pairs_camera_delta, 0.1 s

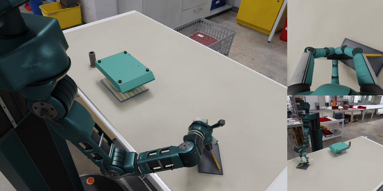R 266 166 923, 49 19 85, -10 98 -17, 16, tips 0 -9 144, 6 4 144, -29 17 153. Base. Camera 813, 1 -74 -67

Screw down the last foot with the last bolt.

position x=+1 y=+1 z=-2 grip=-15 thumb thumb_x=+0 thumb_y=+5 thumb_z=-3 index index_x=-13 index_y=-7 index_z=-10 middle middle_x=+39 middle_y=-22 middle_z=-24 | base forward=+0 left=+0 turn_left=+0.0
